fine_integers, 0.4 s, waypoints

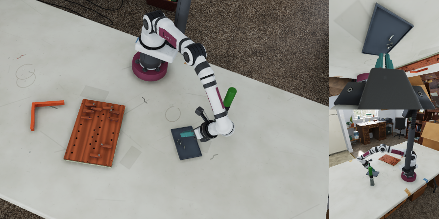R 307 286 47, -15 -55 -82, 84 -50 19, 6. Camera 1062 356 1255, -56 -13 -82, -37 92 11
30690,28586,4688,23332,12436,-5601,613

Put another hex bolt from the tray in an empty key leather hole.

32030,24282,5612,25799,5692,-4756,15
